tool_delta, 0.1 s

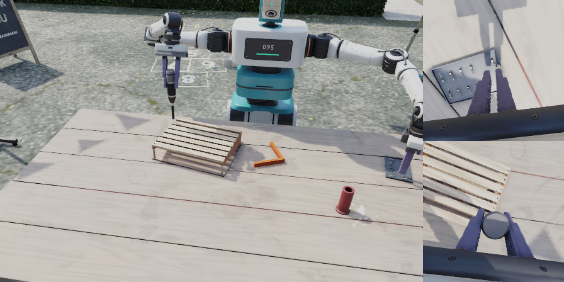R -170 616 1331, -5 94 -35, -99 0 14, 36. L 742 832 1037, 0 100 1, -50 0 -87, 10. Base. Camera 875, 0 56 83, 100 0 0

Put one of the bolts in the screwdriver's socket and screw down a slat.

R500500501500500500484 L500500500 B500500500
